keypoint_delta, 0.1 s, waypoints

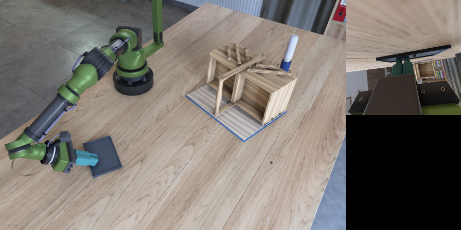R -252 751 577, 73 61 30, -38 0 93, 6. Camera 1533, 0 69 72, 100 -1 0

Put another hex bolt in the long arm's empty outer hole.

R510470500498500506502500494
